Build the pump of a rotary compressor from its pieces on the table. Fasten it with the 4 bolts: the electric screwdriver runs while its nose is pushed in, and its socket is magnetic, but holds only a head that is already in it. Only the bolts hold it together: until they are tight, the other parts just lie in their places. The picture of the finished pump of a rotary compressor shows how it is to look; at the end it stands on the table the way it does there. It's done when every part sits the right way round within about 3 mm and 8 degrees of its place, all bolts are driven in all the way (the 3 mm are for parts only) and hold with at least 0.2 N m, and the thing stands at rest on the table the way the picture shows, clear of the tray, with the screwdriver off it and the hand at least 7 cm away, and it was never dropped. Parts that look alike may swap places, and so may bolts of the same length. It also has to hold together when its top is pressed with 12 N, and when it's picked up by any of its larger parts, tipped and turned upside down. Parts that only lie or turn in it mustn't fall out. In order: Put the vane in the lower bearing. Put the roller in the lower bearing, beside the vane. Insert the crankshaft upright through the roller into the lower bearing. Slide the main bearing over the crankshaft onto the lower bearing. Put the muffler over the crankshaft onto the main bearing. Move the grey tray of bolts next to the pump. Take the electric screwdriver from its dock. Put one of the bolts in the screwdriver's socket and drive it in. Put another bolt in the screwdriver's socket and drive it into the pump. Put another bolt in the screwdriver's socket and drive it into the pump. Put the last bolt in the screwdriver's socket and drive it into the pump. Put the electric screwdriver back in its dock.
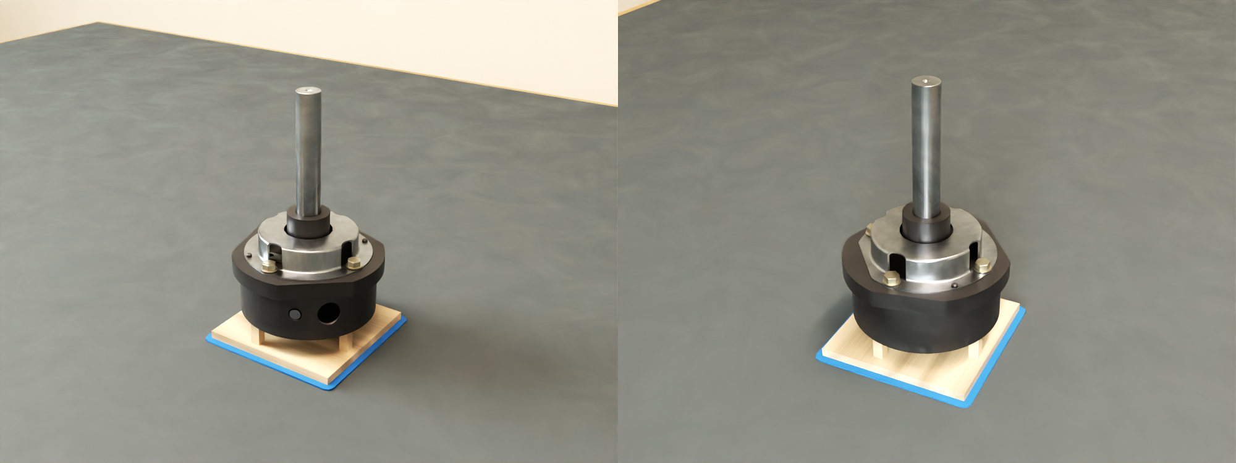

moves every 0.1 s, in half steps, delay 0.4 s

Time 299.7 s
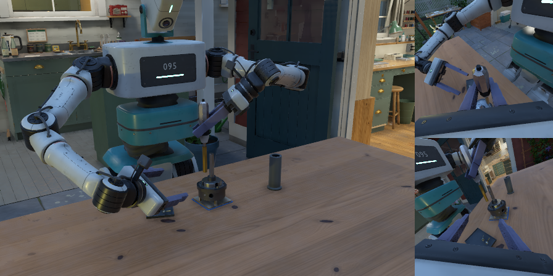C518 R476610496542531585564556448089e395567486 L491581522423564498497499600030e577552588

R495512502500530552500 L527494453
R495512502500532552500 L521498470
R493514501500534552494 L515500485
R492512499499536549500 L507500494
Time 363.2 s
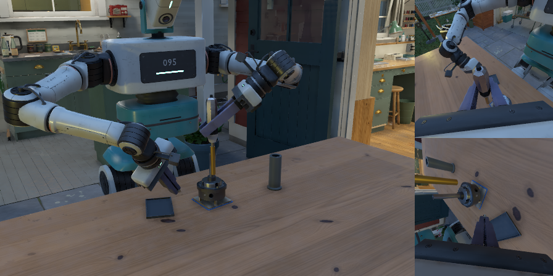C518 R478618505530575559455566440003e387551485 L497574500424564497496499600030e568547573

R513486501502468449500
R511488500503470447500
R509488499501472446500
R507486499499474445500
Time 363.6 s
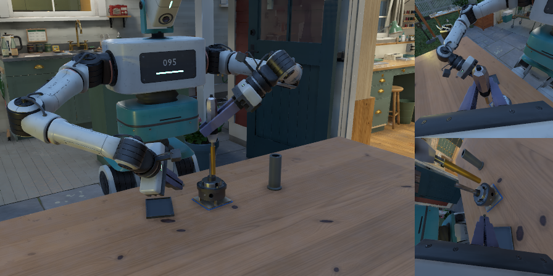C518 R481614506536559572505576435003e389559486 L497574500424564497496499600030e568547573

R509486499500476444500
R509486499500480444500 L497496501
R509486499500482444500 L490494502
R510486498499484441500e524530506 L481486505
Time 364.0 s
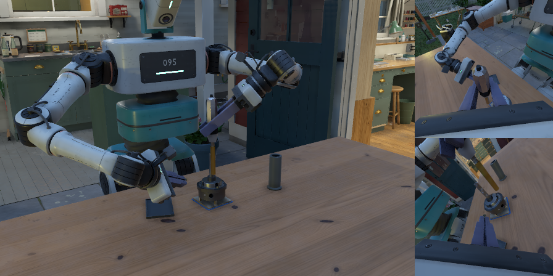C518 R483612505540544580544568441003e392565487 L497574500424564497496499600030e568547573

R510488498499488441500 L469480506
R510488498499490445500 L457472508
R507488499498492454500 L446466510
R505490498498496464500 L446470510
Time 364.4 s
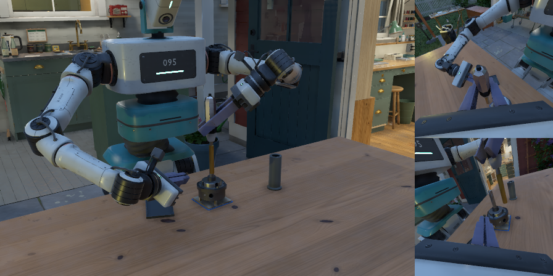C518 R485609505543523587579537451003e398573489 L495572501424564497496499600030e567547573

R503494499499498476500 L455482509
R504498502500500485500 L466492507
R501498503501500494500 L481498505
R500500500 L492502503
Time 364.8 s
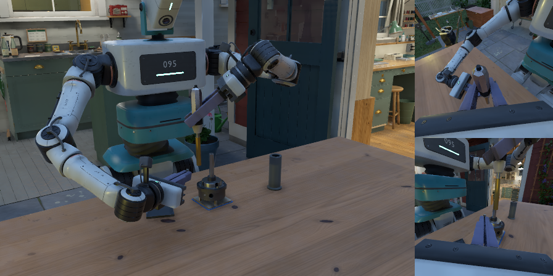C518 R486606504543509590590505456003e403578491 L484566503424565498496499600030e565544570

L497504501
hold
L500500500
hold
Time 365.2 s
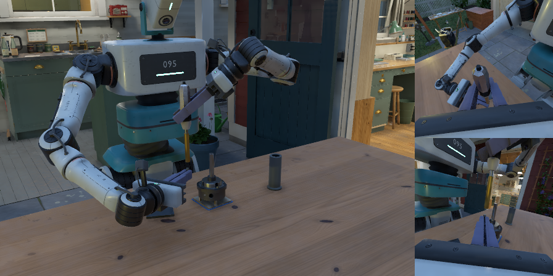C518 R487606505544506590590499456003e404580492 L479566504424564498496499600030e565543569

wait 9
L500502500
L498506499
L499508497
L501506498
L501506498
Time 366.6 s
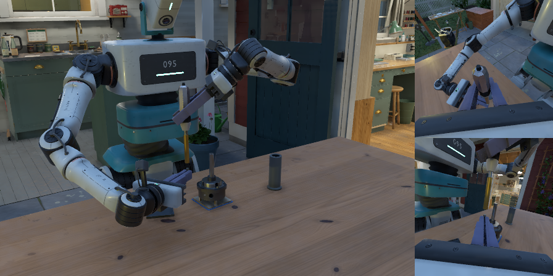C518 R487606505544506590590500456003e404580492 L479566504424564498496499600030e564544569

L501508498
L501510498
R500498500 L501510498
L500508500
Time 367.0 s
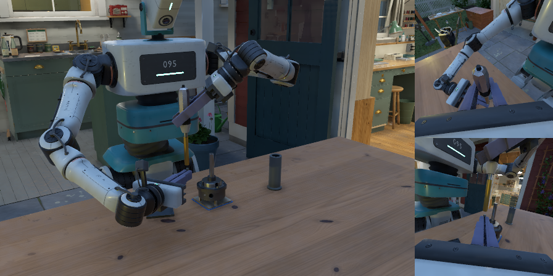C518 R487606505544506590590500456003e404580492 L479568503423564498496499600030e564545569

L500508500
L502510501
L502512501
L499514502
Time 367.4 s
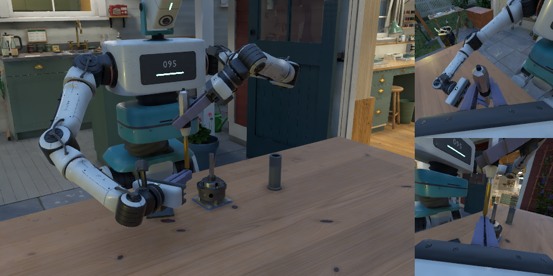C518 R487606505544506590590500456003e404580492 L479570503423564498496499600030e564546569

L499516502
L501516503
L502518501
L500518500
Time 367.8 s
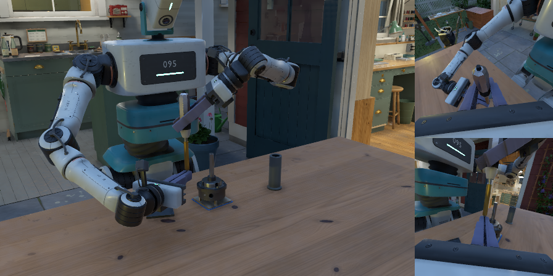C518 R487606505544507590590500456003e404579492 L479571503423564498496499600030e564546570

R500500500500500500500 L500496500
hold
L499500502
hold
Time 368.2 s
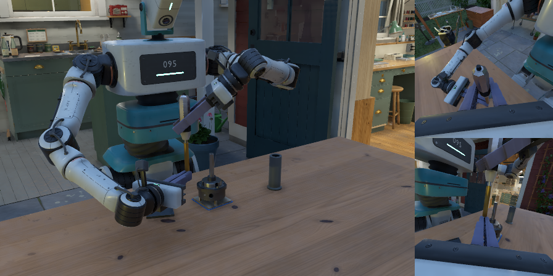C518 R487606504544506590590500456003e404579492 L479573503423564497496499600030e565547570

hold
hold
hold
hold
